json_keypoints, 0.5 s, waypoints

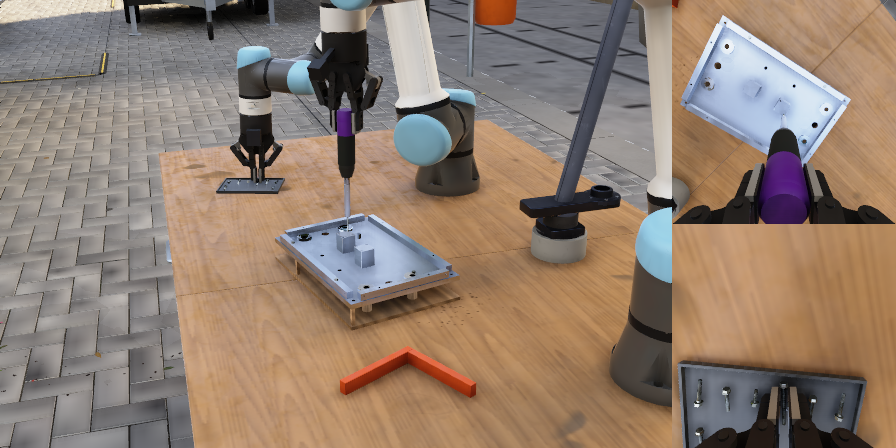R 482 -586 788, 4 -1 -100, -96 26 -4, 6. L 389 -57 1044, 0 0 -100, 70 -71 0, 31. Camera 708 1235 1393, -21 -90 -38, -97 24 -4
{"right": {"points": [478.1, -584.9, 908.3, 494.9, -589.9, 788.9, 469.8, -583.1, 787.9]}, "left": {"points": [388.5, -56.8, 1164.1, 406.8, -75.2, 1044.1, 370.7, -38.9, 1044.0]}}

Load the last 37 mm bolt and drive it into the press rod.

{"right": {"points": [478.1, -586.4, 907.3, 492.2, -590.8, 787.8, 472.7, -585.5, 787.0]}, "left": {"points": [388.7, -55.8, 1152.5, 396.0, -63.3, 1032.6, 381.9, -49.1, 1032.5]}}
